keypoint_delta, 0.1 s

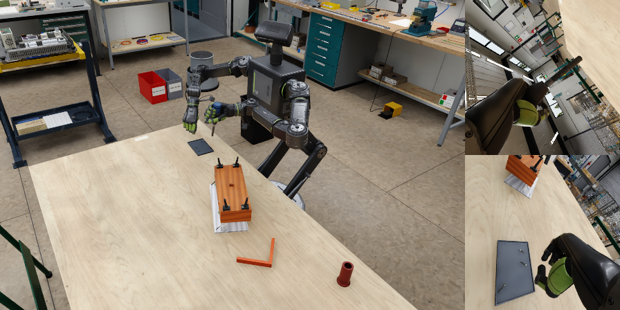R -190 1014 1702, 0 100 -3, -11 -3 -99, 1, tips 18 35 106, 18 59 108, 7 43 74, -10 40 66, -22 39 60. L -98 799 1446, -60 8 -79, 80 3 -60, 0, tips 16 -43 124, 17 -52 123, 6 -42 78, -10 -39 74, -22 -37 72. Base. Camera 1103, 1 56 83, 100 -2 0

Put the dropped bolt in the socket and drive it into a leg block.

R511509475499501504504501495t500499500i500499499m500500500r500500499l500500500 L514484458514504493513507491t503486494i502511495m500499496r500498492l502498488 B500500500
